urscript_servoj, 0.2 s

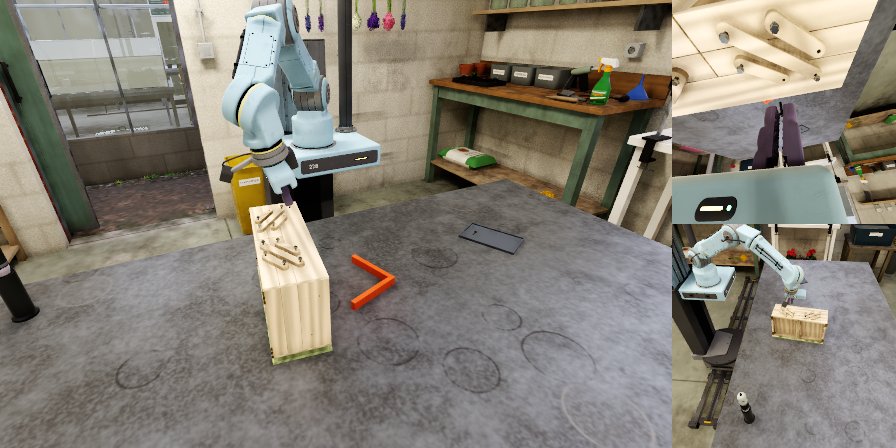R joints 32 54 8 66 -18 83 -141, 618 -264 223, -6 25 -97, -100 4 7, 6. Torso joints 579. Base. Camera 1273 -430 521, -81 34 -48, 40 92 -2
servoj([0.5643, 0.9440, 0.1327, 1.1598, -0.3202, 1.4408, -2.4527])
rq_move(235)
set_torso([0.579])
set_base([0.000, 0.000, 0.0000])

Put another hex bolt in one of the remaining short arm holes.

servoj([0.6302, 1.0004, 0.1745, 1.0909, -0.3169, 1.5651, -2.5662])
rq_move(255)
